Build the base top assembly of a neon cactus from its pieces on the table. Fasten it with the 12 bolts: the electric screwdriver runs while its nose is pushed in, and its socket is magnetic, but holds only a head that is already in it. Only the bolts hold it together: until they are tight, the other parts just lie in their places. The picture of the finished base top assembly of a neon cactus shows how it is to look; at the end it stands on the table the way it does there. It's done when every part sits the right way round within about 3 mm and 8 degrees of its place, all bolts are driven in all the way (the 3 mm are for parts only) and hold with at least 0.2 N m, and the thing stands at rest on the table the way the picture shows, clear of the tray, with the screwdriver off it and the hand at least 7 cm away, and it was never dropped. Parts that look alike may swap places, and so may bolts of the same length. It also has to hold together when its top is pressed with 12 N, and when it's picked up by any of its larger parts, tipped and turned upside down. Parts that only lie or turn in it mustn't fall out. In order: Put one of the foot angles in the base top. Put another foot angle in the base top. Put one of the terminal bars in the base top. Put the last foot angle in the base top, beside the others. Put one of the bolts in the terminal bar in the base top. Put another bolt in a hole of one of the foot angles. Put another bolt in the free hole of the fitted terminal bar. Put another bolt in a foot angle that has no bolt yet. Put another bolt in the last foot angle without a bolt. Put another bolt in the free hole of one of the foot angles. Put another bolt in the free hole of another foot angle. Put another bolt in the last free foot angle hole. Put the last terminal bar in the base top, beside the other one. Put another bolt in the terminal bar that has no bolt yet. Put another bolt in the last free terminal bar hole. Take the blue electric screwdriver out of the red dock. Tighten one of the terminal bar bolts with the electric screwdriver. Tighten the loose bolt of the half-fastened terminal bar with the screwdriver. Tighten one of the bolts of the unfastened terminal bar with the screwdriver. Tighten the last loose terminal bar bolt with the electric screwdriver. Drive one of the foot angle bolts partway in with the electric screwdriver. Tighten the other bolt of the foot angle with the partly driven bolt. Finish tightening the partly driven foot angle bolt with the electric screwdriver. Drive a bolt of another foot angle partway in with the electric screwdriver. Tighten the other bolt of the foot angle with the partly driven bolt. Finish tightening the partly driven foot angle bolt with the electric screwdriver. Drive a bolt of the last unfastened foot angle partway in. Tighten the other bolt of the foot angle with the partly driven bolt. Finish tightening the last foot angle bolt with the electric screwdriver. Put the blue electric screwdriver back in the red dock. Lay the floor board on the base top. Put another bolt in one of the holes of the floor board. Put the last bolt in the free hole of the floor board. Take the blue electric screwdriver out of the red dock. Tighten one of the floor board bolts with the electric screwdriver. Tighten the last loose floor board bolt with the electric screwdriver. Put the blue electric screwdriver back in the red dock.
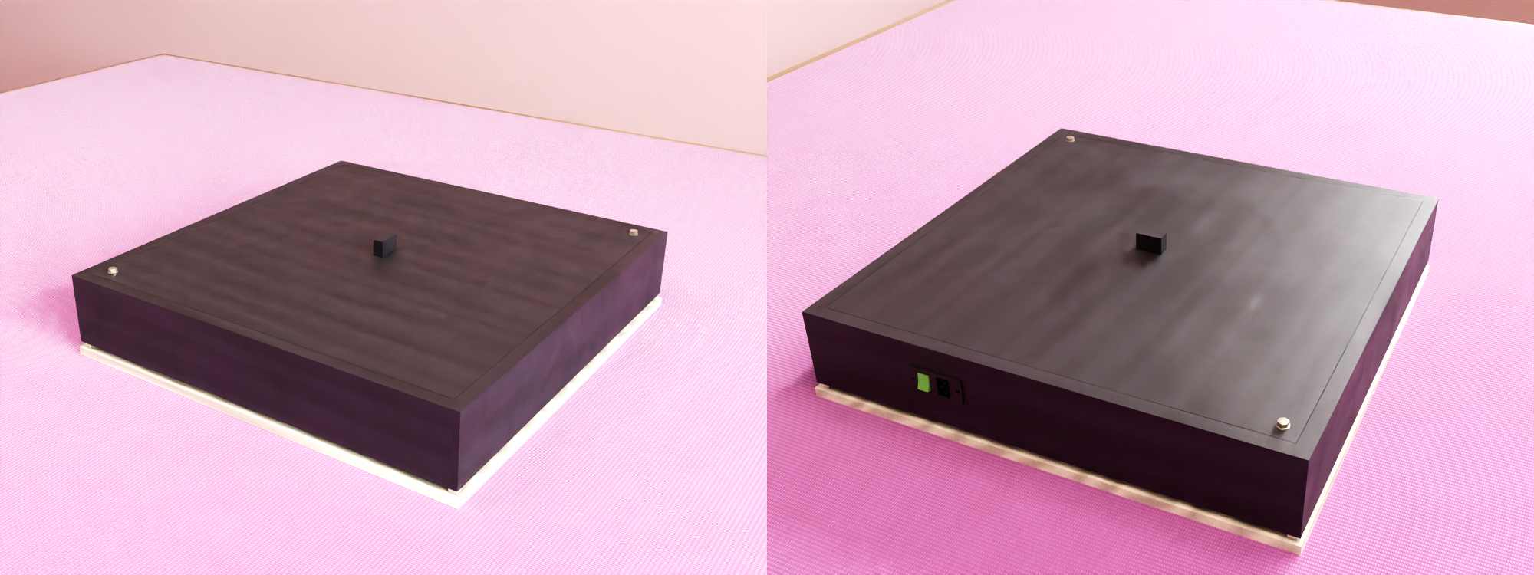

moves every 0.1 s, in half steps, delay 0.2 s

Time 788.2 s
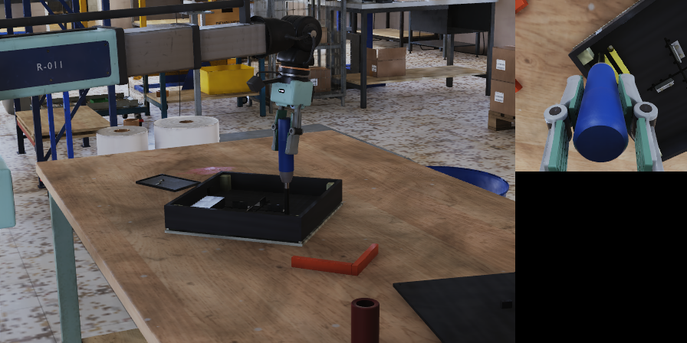C514 R512595677486599490439500580032e500539668

hold
hold
hold
R502500501
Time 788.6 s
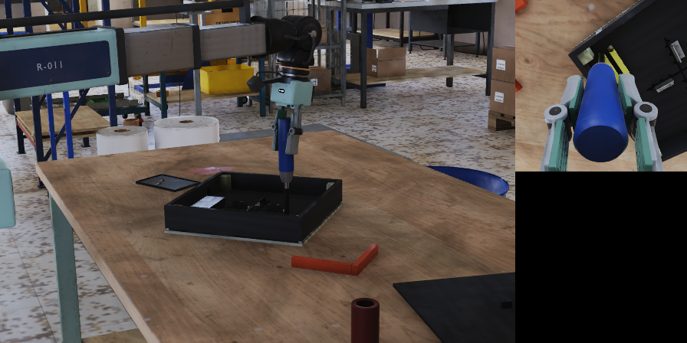C514 R512595677486599490439500580032e500539668

hold
R503500499
R504500500
hold
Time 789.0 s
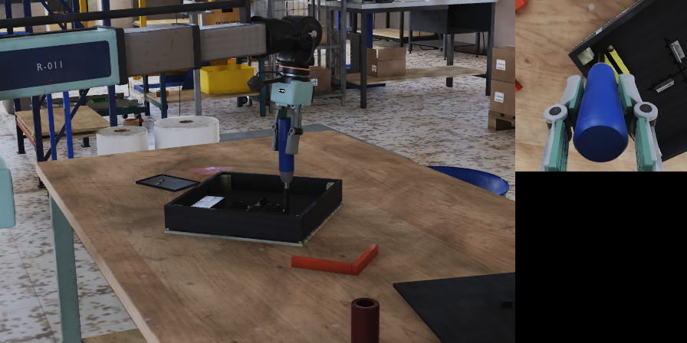C514 R512595677486599490439500580032e500539669

R504500500
R504500500
R504500500
R506500501
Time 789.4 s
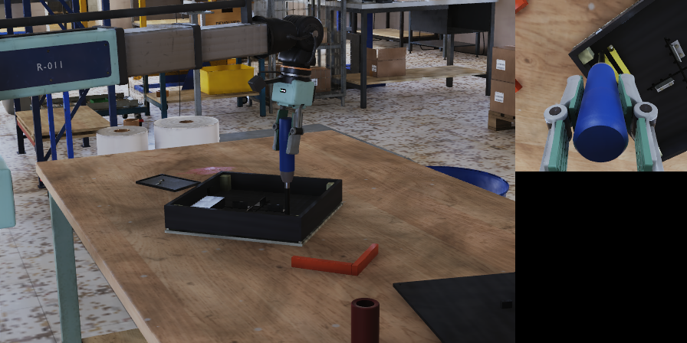C514 R513595677486598490439499580032e501539668

R504500500
hold
R500502500
R498502499
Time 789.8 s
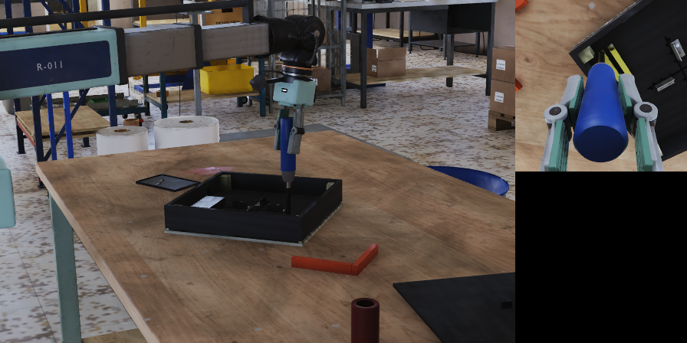C514 R513594677486598490440499580032e501539669

hold
R497502501
R497502501
hold
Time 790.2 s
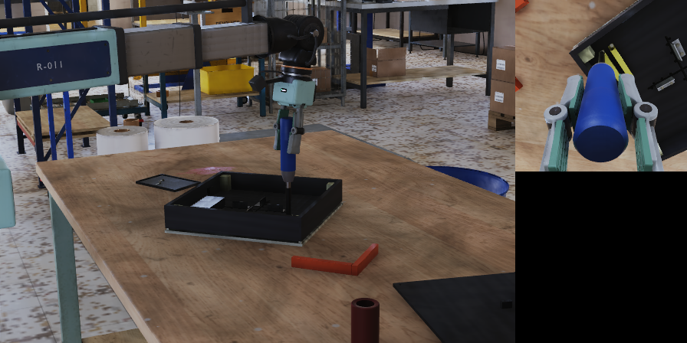C514 R513594677486599490439499580032e501539668

hold
hold
hold
hold
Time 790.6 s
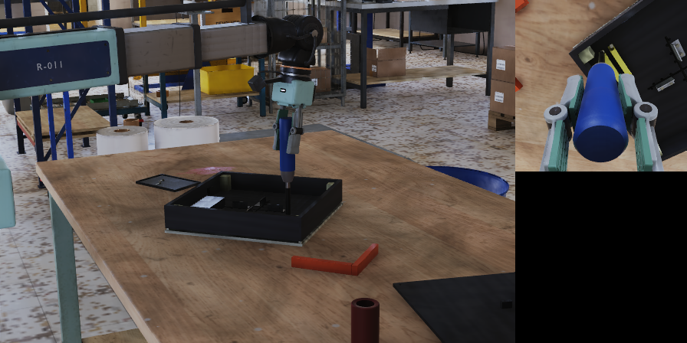C514 R513594677486599490439500580032e500539669

hold
hold
hold
hold
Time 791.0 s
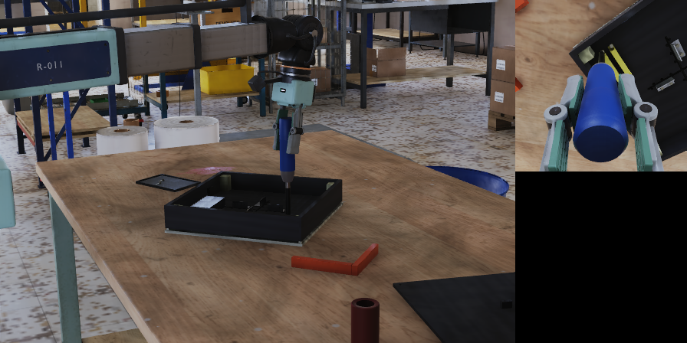C514 R513594677486599490440500580032e500539669

hold
hold
hold
hold
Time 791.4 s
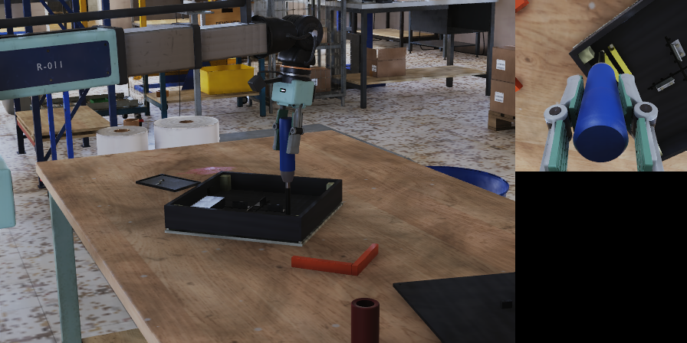C514 R513594677486599490439500580032e500539669

hold
R500502500
hold
hold
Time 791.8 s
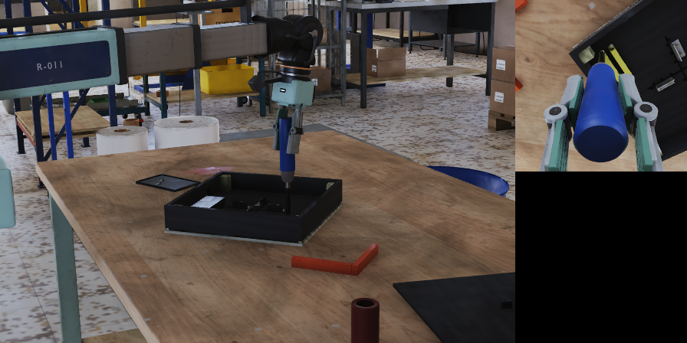C514 R513594677486599490439500580032e500539669

hold
hold
hold
hold
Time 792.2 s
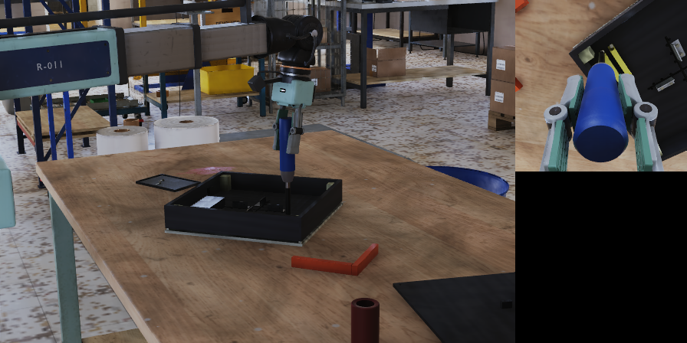C514 R513594677486599490440500580032e500539669

hold
hold
hold
hold
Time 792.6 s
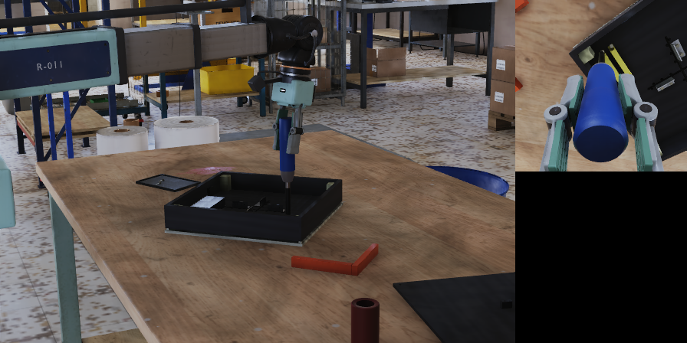C514 R513594677486599490440500580032e500539669

hold
R498504499
R498506499
hold
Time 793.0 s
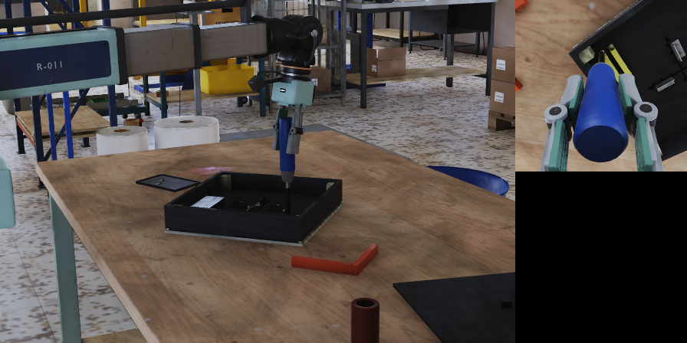C514 R513594677486599490440500580032e500539669

R500506500
R503504499
R503506499
hold
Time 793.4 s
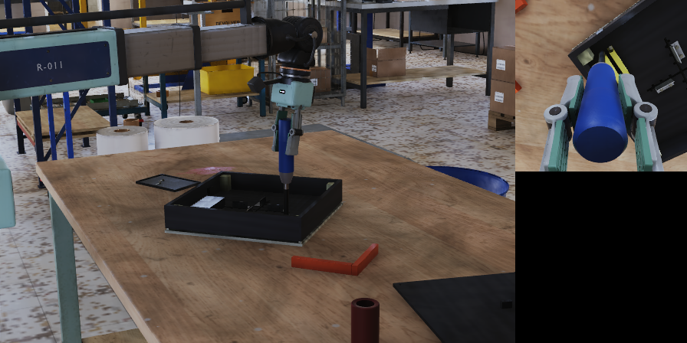C514 R512595677486598490439499580032e500539668

R502506501
R502506501
hold
R502506501
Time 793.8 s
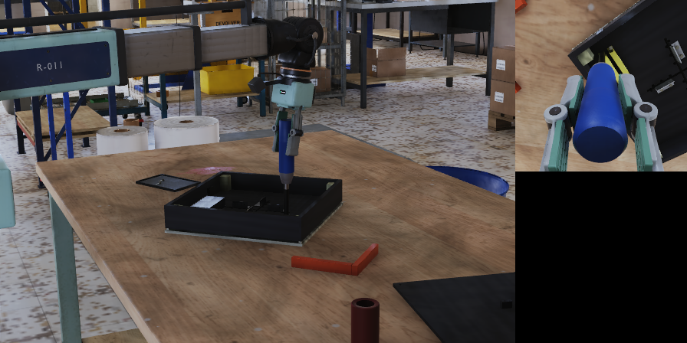C514 R512595677485598490439499580032e501540668

R502508501
hold
hold
hold
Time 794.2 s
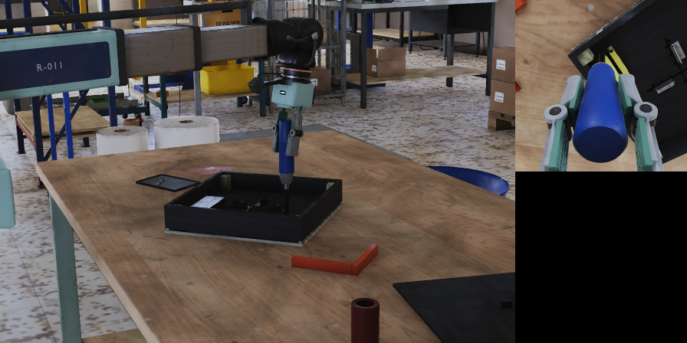C514 R512596677485598490439499580032e501540668

hold
hold
R503508499
hold
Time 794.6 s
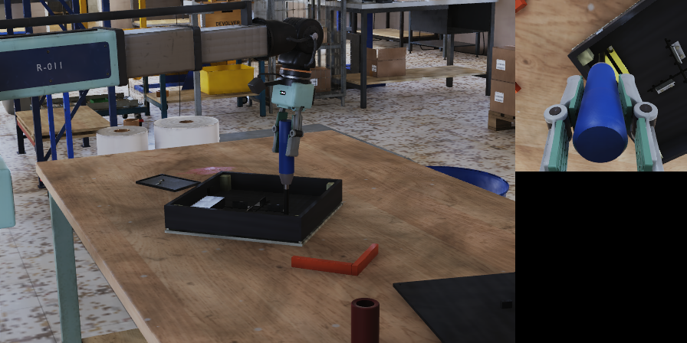C514 R512596677485598490439499580032e501540669

hold
hold
hold
hold
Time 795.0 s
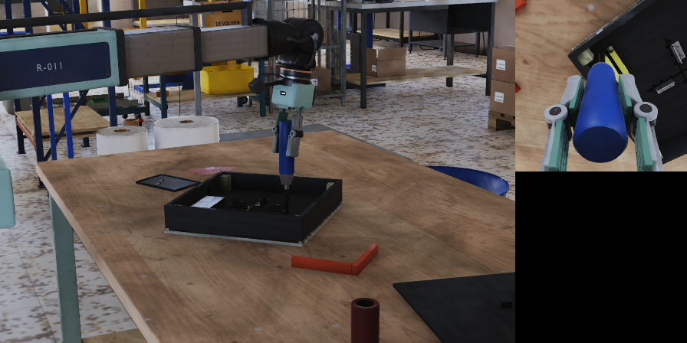C514 R512596677485598490439499580032e501540668

hold
hold
hold
hold
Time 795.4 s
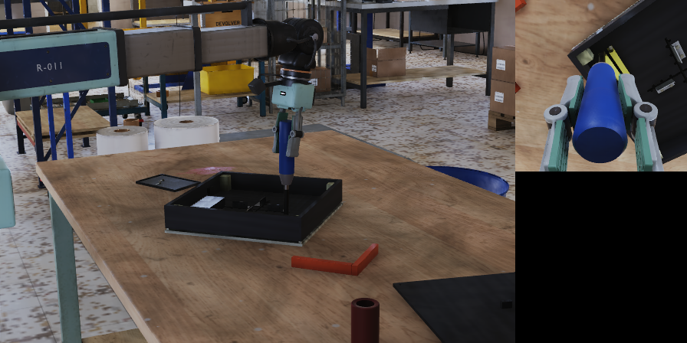C514 R513596677485598491439499580032e501540668

R500508500
hold
hold
hold
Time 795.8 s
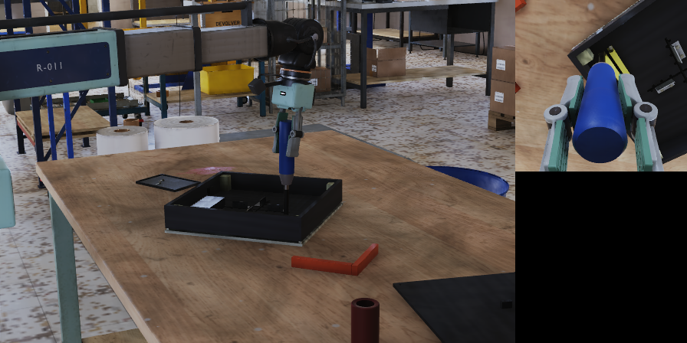C514 R512596677486599491439499580032e501540668

hold
R503508499
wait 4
R500510500
hold
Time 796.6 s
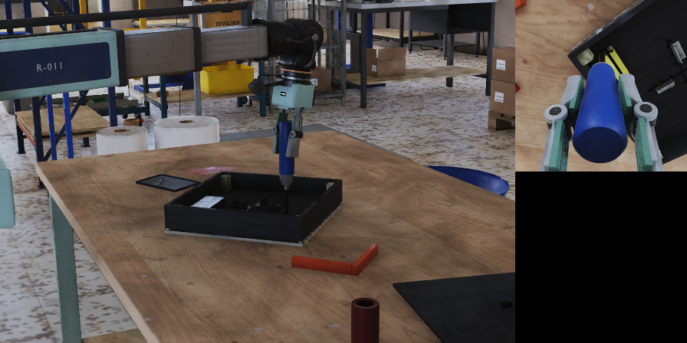C514 R512596677486599491439499580032e501540668

R500508500
hold
hold
R503508499
hold
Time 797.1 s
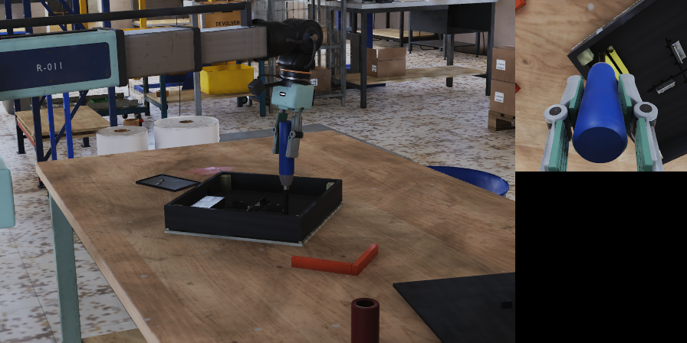C514 R512596677486599491439499580032e500541668

hold
hold
R502510501
hold
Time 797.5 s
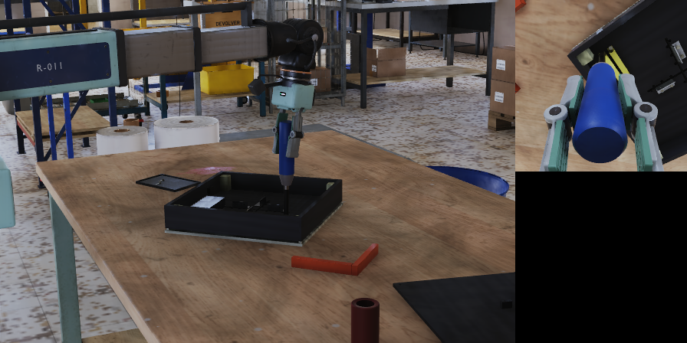C514 R512596677486599491439499580032e501541668

R502508501
hold
hold
hold
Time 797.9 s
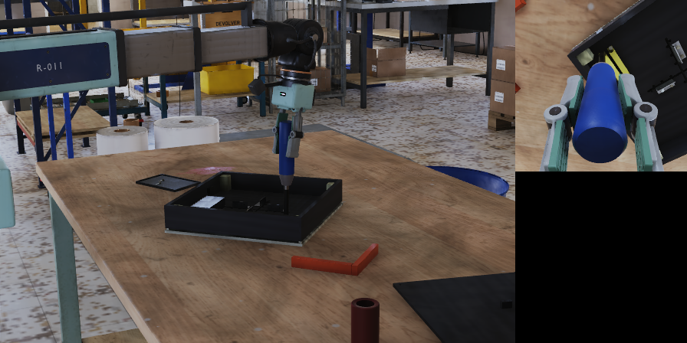C514 R512596677486598490439499580032e501541668

R501510498
hold
R501508498
hold
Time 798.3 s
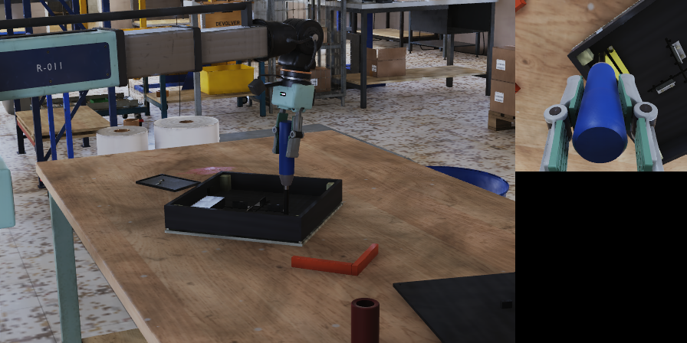C514 R512596677486598490439499580032e501541669

hold
R502510501
hold
R502508501
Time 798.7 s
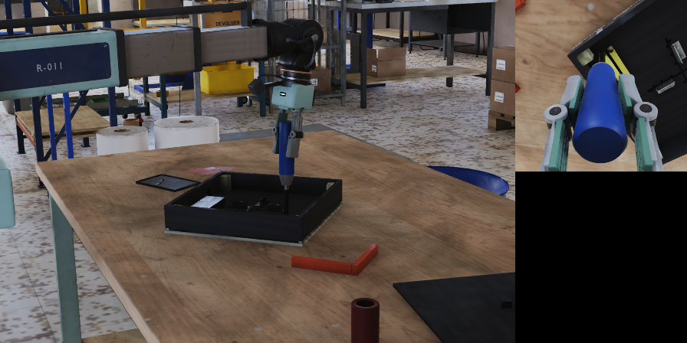C514 R512596677486599491439499580032e501541668

hold
hold
hold
hold
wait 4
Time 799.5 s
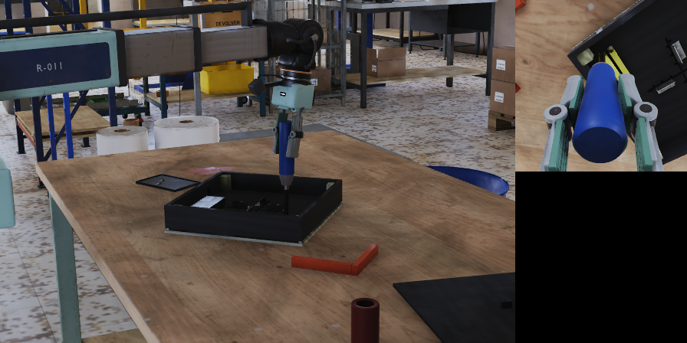C514 R512596677486598490439499580032e501541668

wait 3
R501506498
R501500498
R500496500
R502490501
R502476501
R502462501
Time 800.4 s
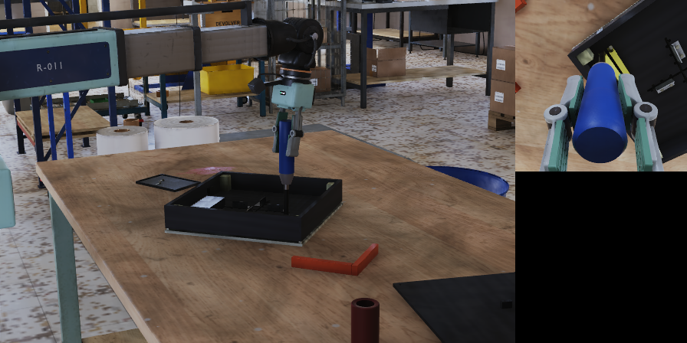C514 R512596677486599491440499580032e501540668

R500460500
hold
hold
hold
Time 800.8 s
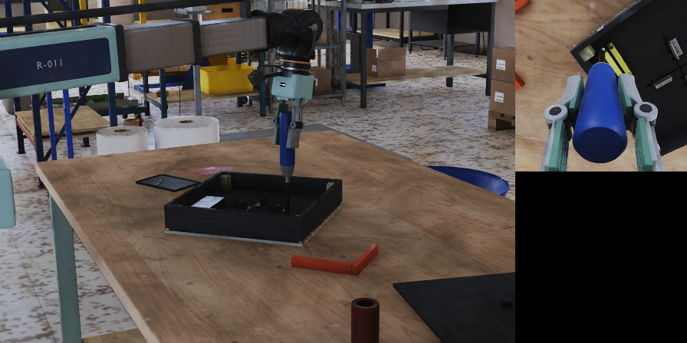C514 R513591677487599490439500580031e500536668

hold
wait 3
R500494500
R500492500
R505490503
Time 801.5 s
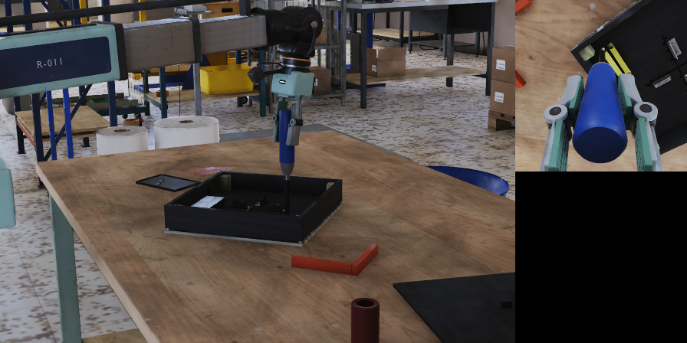C514 R513590677487599490439500580031e500535668

R511490509
R513496510
R511500509
R506504506
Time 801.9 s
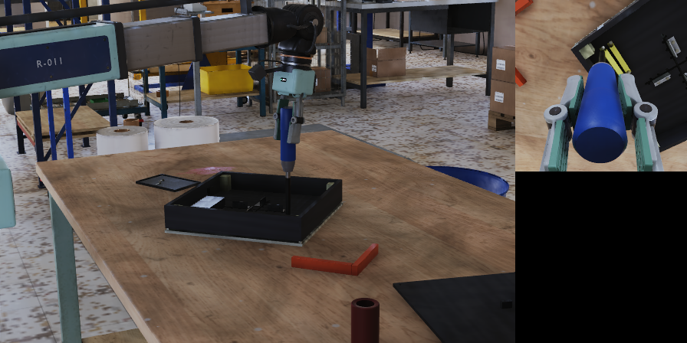C514 R514589677487599490439500580031e501534669

hold
R502502501
hold
R500500500
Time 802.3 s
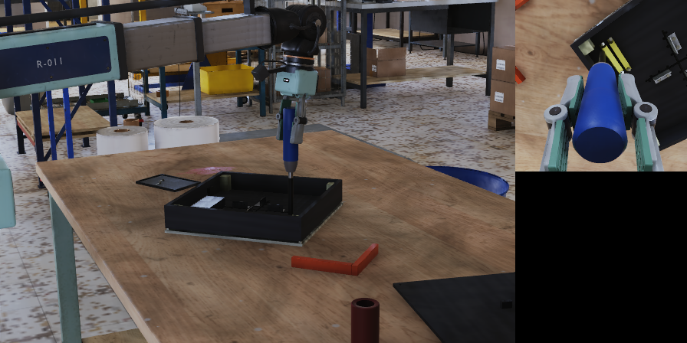C514 R515590678487599490439500580031e502535670

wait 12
R498502496
R496508495
R495510493
R495512493
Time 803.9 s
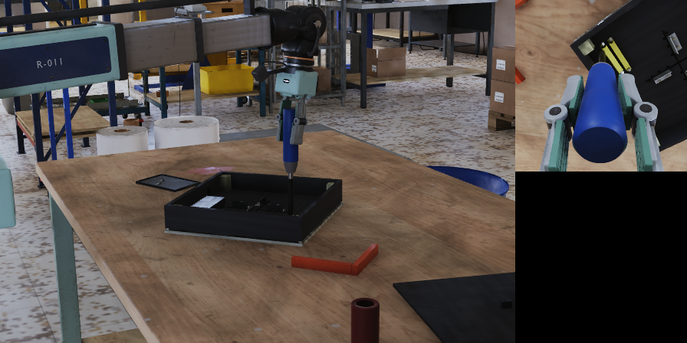C514 R515590678487599490439500580031e502535670

R495512493
R494512494
R496510495
R497508498
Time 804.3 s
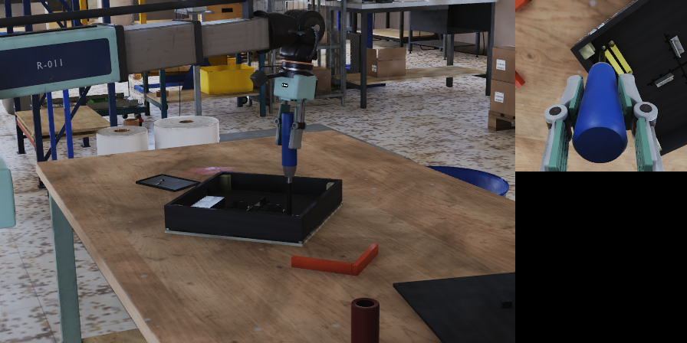C514 R514592677487599490440500580031e501537669

R498508499
hold
hold
R500500500
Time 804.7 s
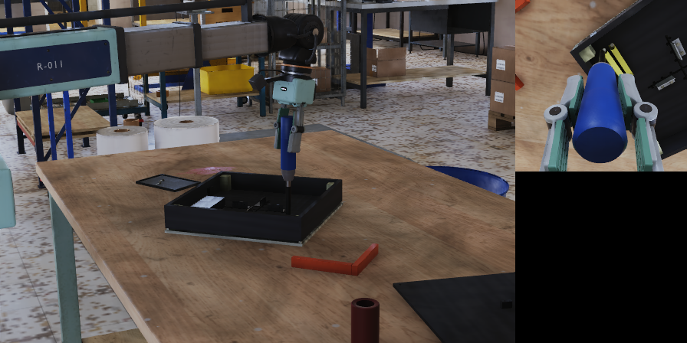C514 R513594677487599490440500580031e501538668

hold
hold
hold
hold
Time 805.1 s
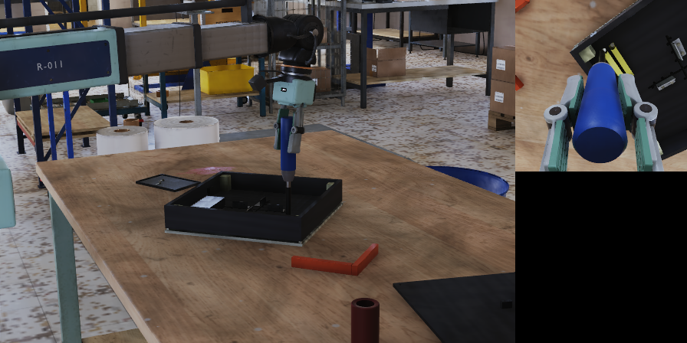C514 R513594677487599490440500580031e501539668

hold
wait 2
R500504500
hold
R500506500
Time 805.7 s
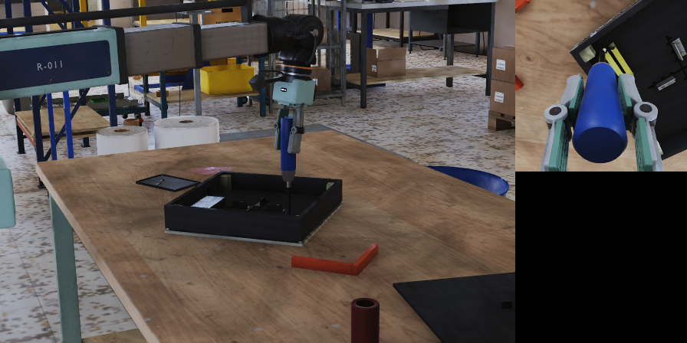C514 R513594677487599490440500580031e501539668

R500508500
hold
hold
R500506500
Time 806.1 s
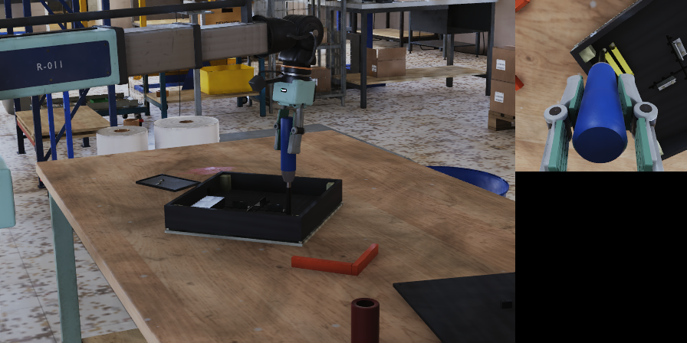C514 R513594677487599490440500580032e501539668

hold
R500508500
hold
hold
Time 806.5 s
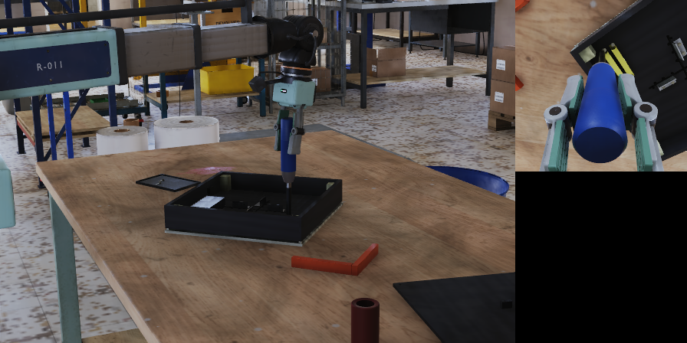C514 R513595677487599490440500580032e501539668

hold
hold
R500508500
hold
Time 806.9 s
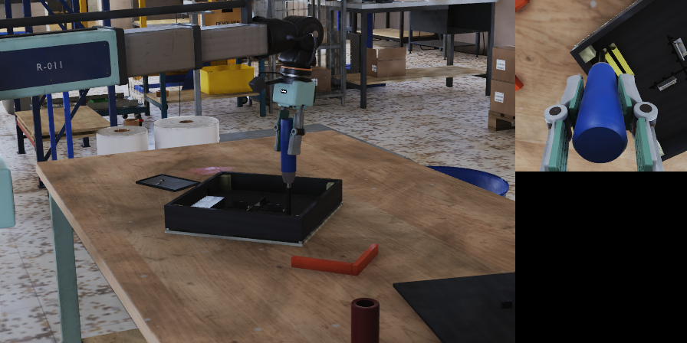C514 R513595677487599490440500580032e501539668

hold
hold
R497508501
hold
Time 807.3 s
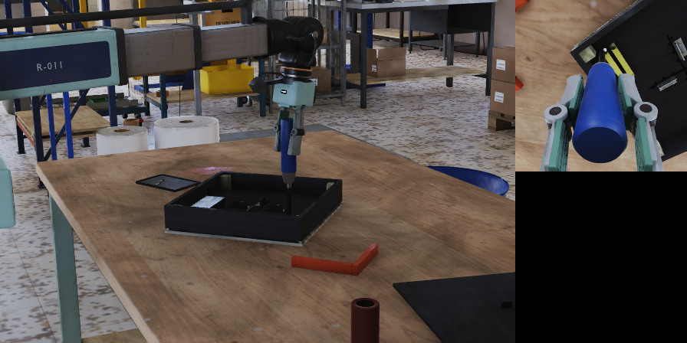C514 R513595677487599490440500580032e501539668

hold
hold
R500508500
hold
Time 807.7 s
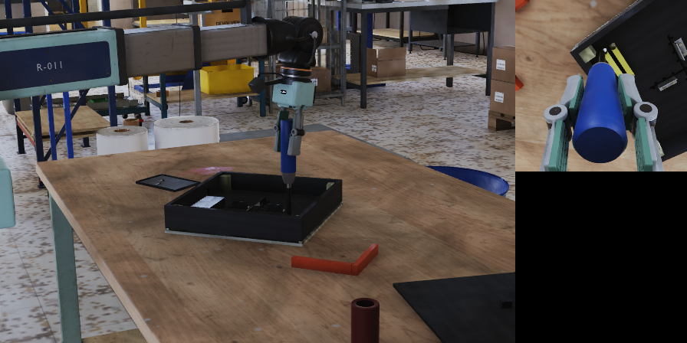C514 R513595677487599490440500580032e500540668

hold
hold
R500504500
R500500500
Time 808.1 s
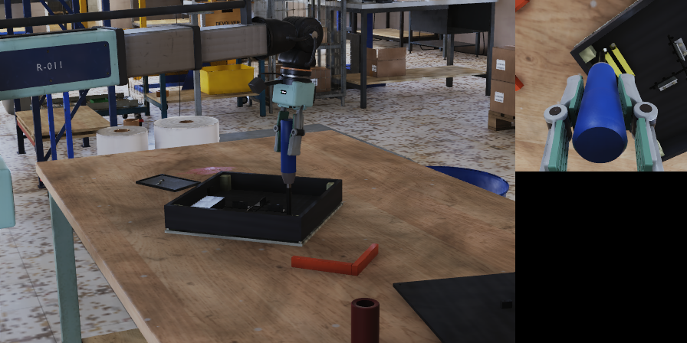C514 R513595677487599490440500580032e500540668

R500498500
R499498502
R499498502
hold
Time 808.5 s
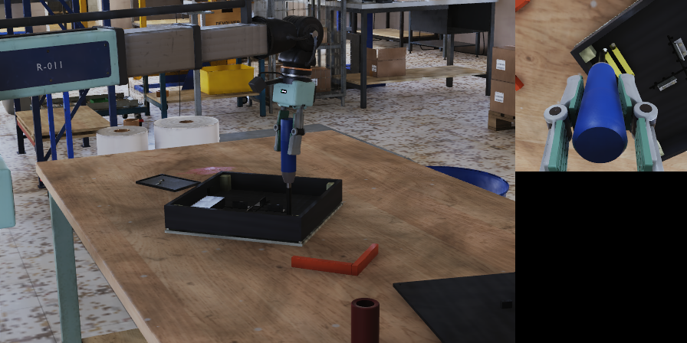C514 R513595677487599490439500580032e501539668

hold
hold
hold
hold
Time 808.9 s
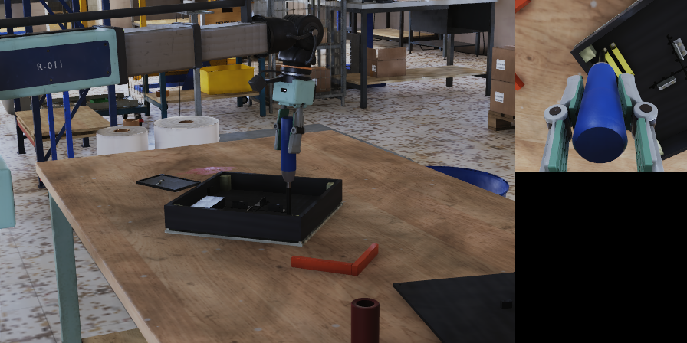C514 R513594677487599490439500580031e501539669

hold
hold
hold
hold
